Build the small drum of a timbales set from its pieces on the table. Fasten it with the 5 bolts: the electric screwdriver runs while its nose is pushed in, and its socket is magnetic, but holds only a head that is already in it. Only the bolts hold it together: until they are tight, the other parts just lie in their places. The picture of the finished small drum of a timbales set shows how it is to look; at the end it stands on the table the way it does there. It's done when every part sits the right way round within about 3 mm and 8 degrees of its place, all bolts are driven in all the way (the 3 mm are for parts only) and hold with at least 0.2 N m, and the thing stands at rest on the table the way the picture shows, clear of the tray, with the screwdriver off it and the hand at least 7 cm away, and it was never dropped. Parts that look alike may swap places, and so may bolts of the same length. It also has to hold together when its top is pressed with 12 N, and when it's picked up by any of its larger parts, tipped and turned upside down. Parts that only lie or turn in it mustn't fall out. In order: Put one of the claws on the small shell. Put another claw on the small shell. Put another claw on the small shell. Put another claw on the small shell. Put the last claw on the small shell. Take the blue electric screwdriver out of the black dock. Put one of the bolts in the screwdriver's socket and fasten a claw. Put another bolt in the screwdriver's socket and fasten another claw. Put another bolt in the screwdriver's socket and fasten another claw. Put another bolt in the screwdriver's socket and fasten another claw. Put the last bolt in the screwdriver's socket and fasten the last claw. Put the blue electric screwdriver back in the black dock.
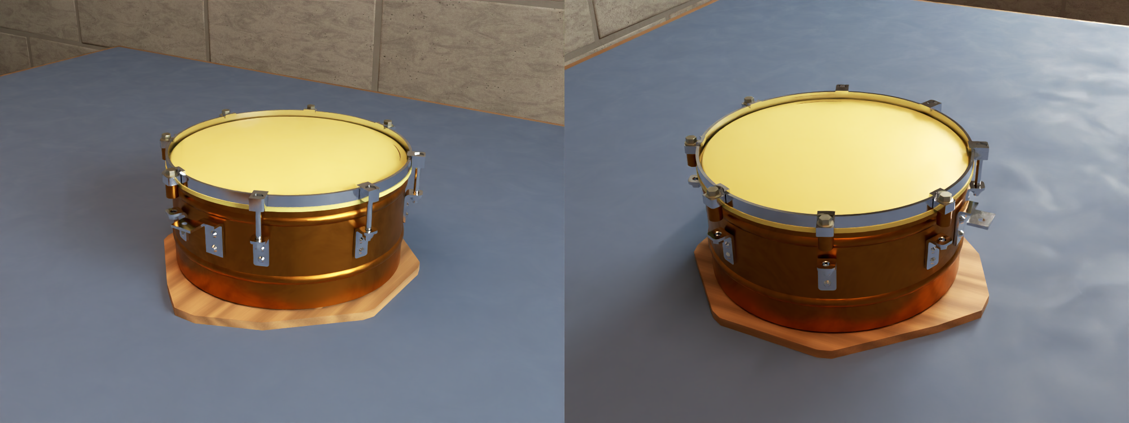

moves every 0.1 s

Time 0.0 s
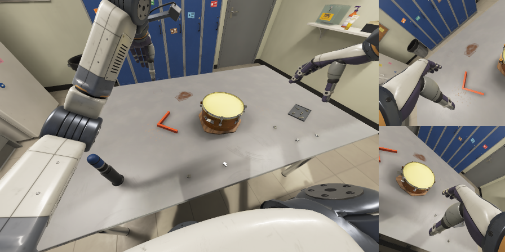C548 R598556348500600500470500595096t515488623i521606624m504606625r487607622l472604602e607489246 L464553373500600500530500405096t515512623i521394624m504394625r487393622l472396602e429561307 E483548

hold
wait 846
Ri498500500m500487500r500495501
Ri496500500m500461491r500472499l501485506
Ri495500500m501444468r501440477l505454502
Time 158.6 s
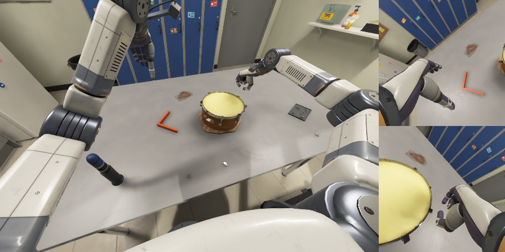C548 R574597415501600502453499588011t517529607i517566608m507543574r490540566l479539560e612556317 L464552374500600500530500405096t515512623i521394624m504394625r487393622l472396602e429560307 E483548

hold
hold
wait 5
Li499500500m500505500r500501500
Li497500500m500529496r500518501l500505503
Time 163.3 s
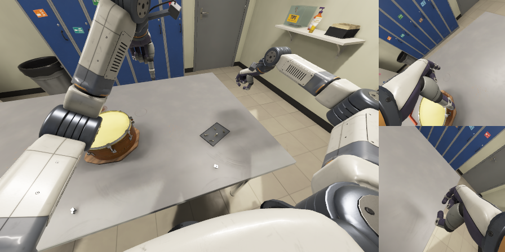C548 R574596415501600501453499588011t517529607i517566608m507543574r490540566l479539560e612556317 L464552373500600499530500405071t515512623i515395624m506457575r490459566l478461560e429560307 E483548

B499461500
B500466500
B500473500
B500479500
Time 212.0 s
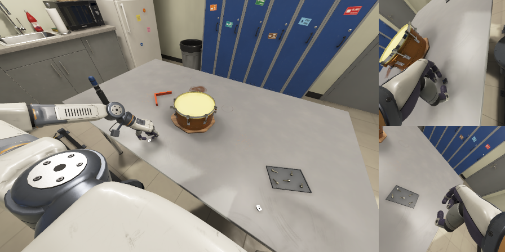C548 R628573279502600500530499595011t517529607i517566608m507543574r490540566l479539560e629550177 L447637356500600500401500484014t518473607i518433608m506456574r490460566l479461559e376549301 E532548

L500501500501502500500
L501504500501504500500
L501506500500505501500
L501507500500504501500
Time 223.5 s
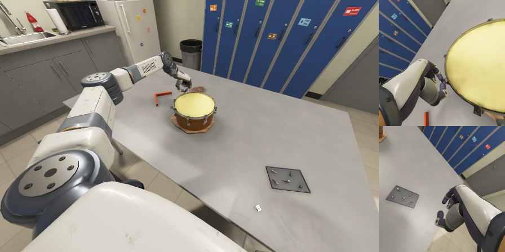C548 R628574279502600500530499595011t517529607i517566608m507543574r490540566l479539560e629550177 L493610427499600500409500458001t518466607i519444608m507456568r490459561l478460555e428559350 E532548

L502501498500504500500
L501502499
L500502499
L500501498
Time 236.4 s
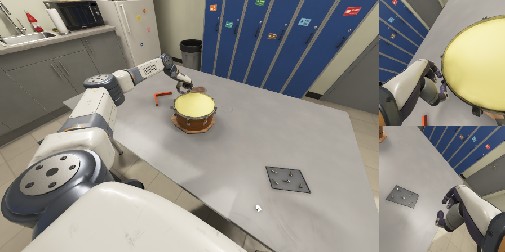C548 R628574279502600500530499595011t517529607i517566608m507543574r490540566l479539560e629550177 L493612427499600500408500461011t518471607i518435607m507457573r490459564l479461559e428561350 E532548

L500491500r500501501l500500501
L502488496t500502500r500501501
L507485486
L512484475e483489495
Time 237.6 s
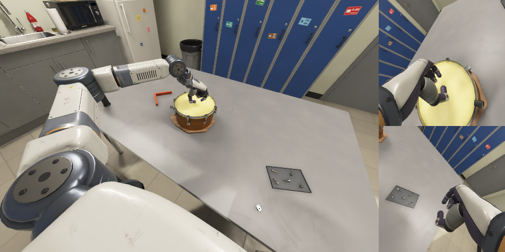C548 R628573279502600500530499595011t517529607i517566608m507543574r490540566l479539560e629550177 L512602387499600501407499463014t517474607i517433608m507457574r490460566l479461560e415553345 E532548

L522499454
L522499453499501499500
L523500453
L523500454e515496507
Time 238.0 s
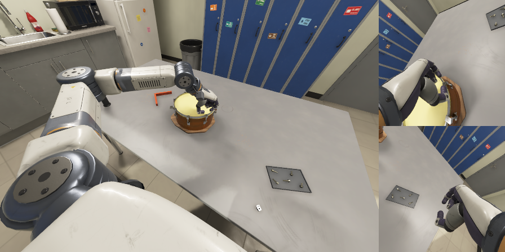C548 R628573279502600500530499595011t517529607i517566608m507543574r490540566l479539560e629550177 L522601367500600500407500463014t517474607i517433608m507457574r490460566l479461560e417553346 E532548

L522500455
L521500456500501500500
L520502456
L520502455
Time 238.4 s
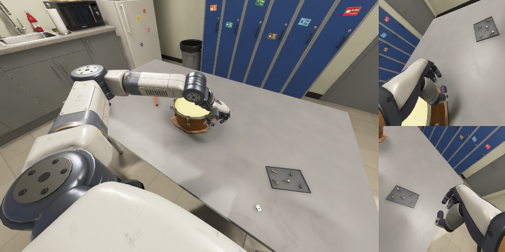C548 R628574279502600500530499595011t517529607i517566608m507543574r490540566l479539560e629550177 L531602347500600501407500464014t517474607i517433608m507457574r490460566l479461560e426553350 E532548

L522503453
L523503452e539499510
L522503452500501500500
L521504452
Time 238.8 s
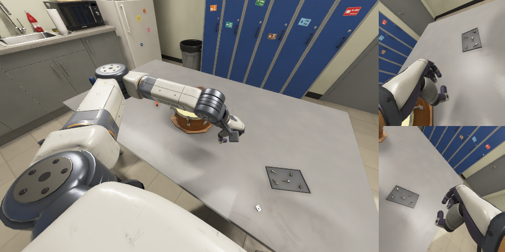C548 R628574279502600500530499595011t517529607i517566608m507543574r490540566l479539560e629550177 L540604327500600501407500464014t517474607i517433608m507457574r490460566l479461560e441554354 E532548

L521505454
L522505455499501500500e552503501
L522506454
L521508454
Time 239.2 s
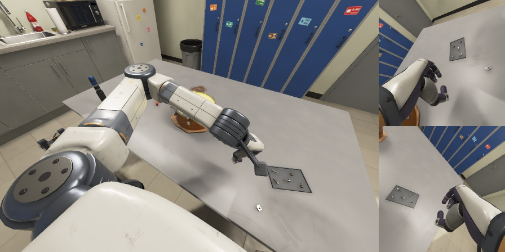C548 R628573279502600500530499595011t517529607i517566608m507543574r490540566l479539560e629550177 L549605307500600500406500465014t517474607i517433608m507457574r490460566l479461560e464554354 E532548

L521511455
L521515457
L520519459500501500500
L518524463e543515481
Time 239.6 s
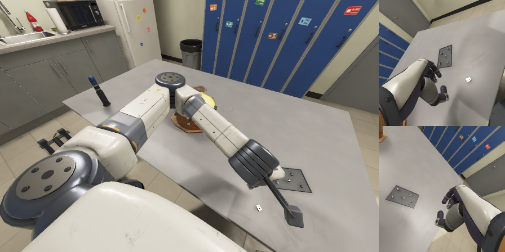C548 R628573279502600500530499595011t517529607i517566608m507543574r490540566l479539560e629550177 L558611289499600500406499466014t517474607i517433608m507457574r490460566l479461560e486560349 E532548

L515532467
L512538475
L507542485
L503541493e503523492
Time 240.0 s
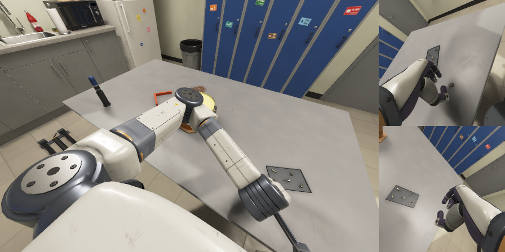C548 R627573279502600500530499595011t517529607i517566608m507543574r490540566l479539560e629550177 L564626278499600500406499466014t517474607i517433608m507456574r490460566l479461560e498571341 E532548

L500532498
L500520500
L500510500
hold
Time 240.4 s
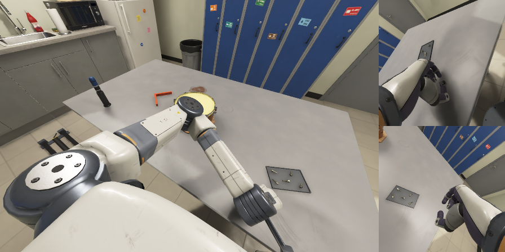C548 R628574279502600500530499595011t517529607i517566608m507543574r490540566l479539560e629550177 L564637277500600500406500466014t517474607i517433608m507457574r490460566l479461560e498577340 E532548

hold
hold
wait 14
L500502500
L500505500
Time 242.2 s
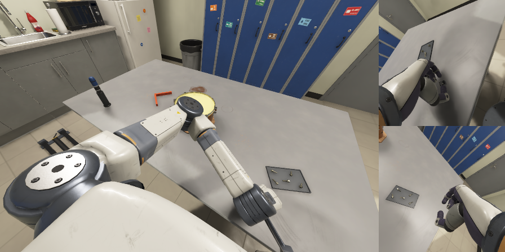C548 R628574279502600500530499595011t517529607i517566608m507543574r490540566l479539560e629550177 L564638277500600500406500466014t517474607i517433608m507457574r490460566l479461560e497577340 E532548

L500507501
L500507501500501500500
L500506500
hold
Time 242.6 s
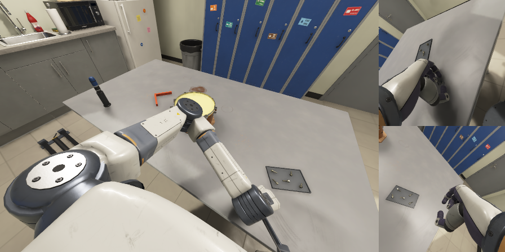C548 R628574279502600500530499595011t517529607i517566608m507543574r490540566l479539560e629550177 L564640277500600500406500467014t517474607i517433608m507457574r490460566l479461560e497579339 E532548

hold
hold
Lt500495500i500505500
hold
Li500505500
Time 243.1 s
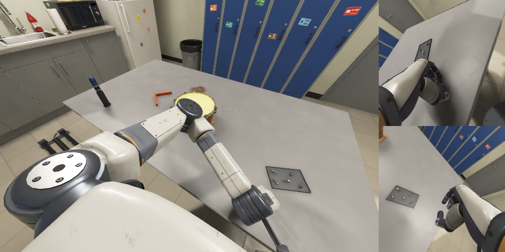C548 R628574279502600500530499595011t517529607i517566608m507543574r490540566l479539560e629550177 L564641277500600500406500467009t517470607i518436608m507457574r490460566l479461560e497579339 E532548

Lt500498500i500505500
Li501505500
Lt500498500i501505500
Lt500497500i501505500
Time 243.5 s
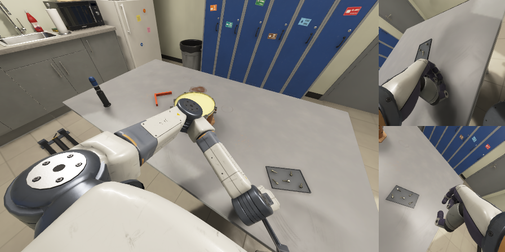C548 R628574279502600500530499595011t517529607i517566608m507543574r490540566l479539560e629550177 L564641277500600500406500467004t517468607i519442608m507457574r490460566l479461560e497579339 E532548

Lt500496500i500505500
Lt500500499i500502499
Lt500499498i500502497m500500498r500499498l500500498
Lt501499498m500500497r500500497
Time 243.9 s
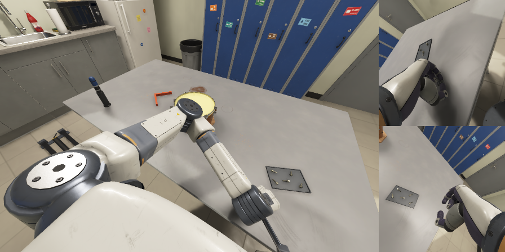C548 R628574279502600500530499595011t517529607i517566608m507543574r490540566l479539560e629550177 L564640277500600500406500467002t517467606i518443608m507456573r490460565l479461559e497579339 E532548

Lt501497499i501503499m500500497l501500497
Lm500500497r500500497
Ll500499498
Lm500500498r499499498
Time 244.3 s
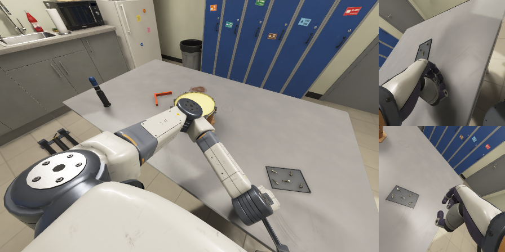C548 R628574279502600500530499595011t517529607i517566608m507543574r490540566l479539560e629550177 L564640277500600500406500467001t518466606i519443608m507456569r490460561l479460556e497579339 E532548

Ll500499499
hold
Li500504498
hold
hold
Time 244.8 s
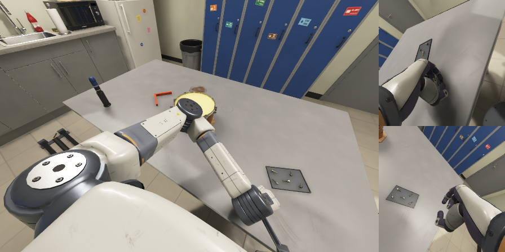C548 R628574279502600500530499595011t517529607i517566608m507543574r490540566l479539560e629550177 L564640277500600500406500467001t518466606i518443608m507456568r490459561l479460555e497579339 E532548

hold
Lt500498499
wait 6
L500497500
L500491500
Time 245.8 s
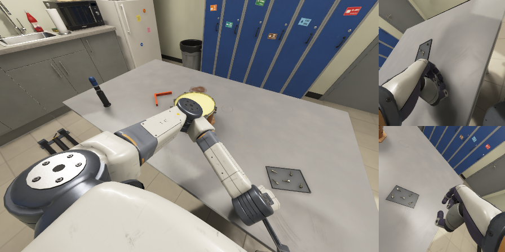C548 R628574279502600500530499595011t517529607i517566608m507543574r490540566l479539560e629550177 L564639277499600500406500467001t518466607i518443608m507456568r490459561l479460555e497579339 E532548

L500479500t499498499
L500468501e504480504
L499460507500497500500
L497457515500493500500
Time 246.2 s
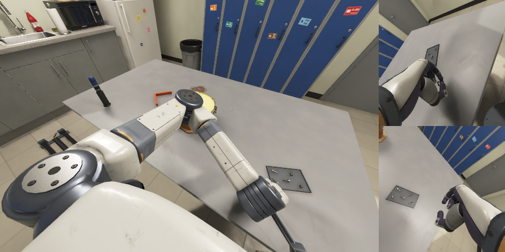C548 R628573279502600500530499595011t517529607i517566608m507543574r490540566l479539560e629550177 L563625279500600500407500464001t517466607i518443608m507456568r490459561l479460555e497571342 E532548

L494460526500489500500e488475511
L491467536500484501500
L490474545500481501500
L489481549500480500500
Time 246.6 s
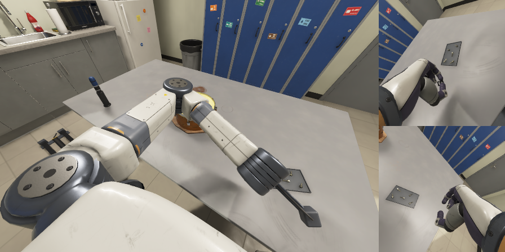C548 R628574279502600500530499595011t517529607i517566608m507543574r490540566l479539560e629550177 L560612295500600500418499443001t517466607i518443608m507456568r490459561l479460555e490563347 E532548

L489486550500480500500
L490489551501480500500e473491510
Re500502501 L490493550501481500500
L489494551500481500500e474494508
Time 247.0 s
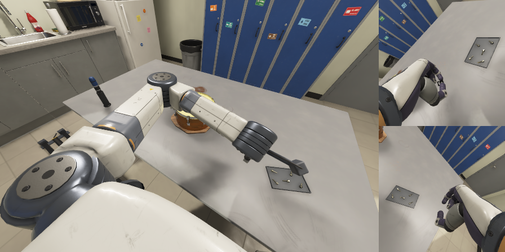C547 R628573279502600500530499595011t517529607i517566608m507543574r490540566l479539560e629549177 L555607317500600500438500422001t517466607i518443608m507456568r490459561l479460555e477559352 E532548

Re500502501 L488495551500481501500
L490493551500481500500
L490495551501481500500
L489499552501482500500
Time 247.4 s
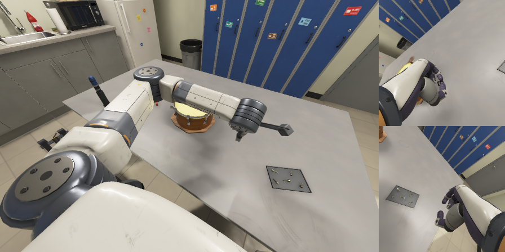C548 R628573279502600500530499595011t517529607i517566608m507543574r490540566l479539560e629550177 L550605339500600500462500407001t517466607i518443608m507456568r490459561l479460555e468556354 E532548

L490498552501482500500
L489498550500482500500
L488497549500482500500
L488497550501482500500
